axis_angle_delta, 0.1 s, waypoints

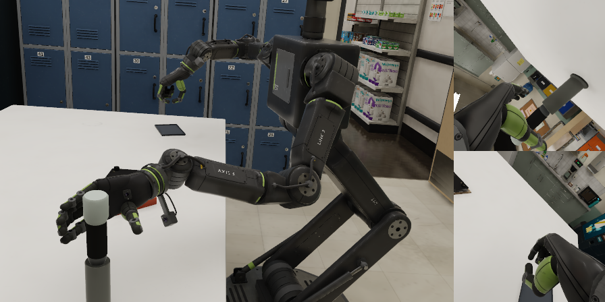R 401 -333 143, 0 0 -100, 100 0 0, 0, tips 17 36 106, 19 58 108, 6 43 74, -10 40 66, -21 39 60. L 595 600 140, 17 98 -6, -97 17 16, 96, tips 15 12 123, 21 -106 124, 4 -106 125, -13 -107 121, -28 -103 103. Base. Camera 553 1269 507, -22 -92 -31, -98 21 7

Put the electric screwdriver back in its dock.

done
